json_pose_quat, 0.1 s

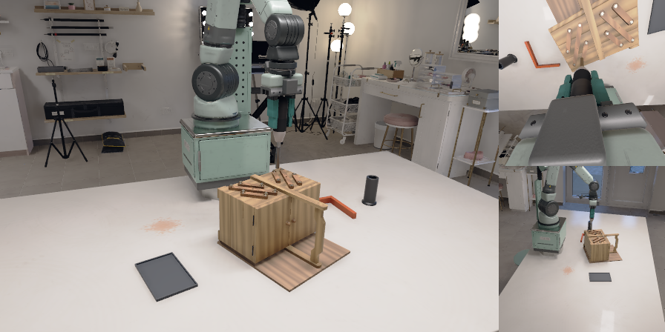R 309 50 313, 0 0 -100, 13 -99 0, 35. Camera 1160 -374 549, -87 35 -35, 37 93 2
{"arm": {"position": [0.309, 0.050, 0.313], "rotation": [0.001, -0.998, -0.067, -0.001], "gripper": 0.035}}

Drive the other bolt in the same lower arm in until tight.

{"arm": {"position": [0.308, 0.050, 0.314], "rotation": [0.000, -0.998, -0.067, -0.001], "gripper": 0.000}}
